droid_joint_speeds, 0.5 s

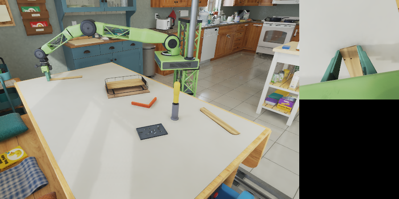R joints 1 75 46 0 59 -9, 1157 -17 3, 0 -2 -100, 15 -99 2, 44. Torso joints 688. Base. Camera 453 1615 600, -11 -88 -47, -99 13 -1

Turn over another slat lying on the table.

[0.01, -0.19, 0.31, 0.06, -0.35, -0.06, 0.67, 0.000, 0.000, 0.000, 0.000]
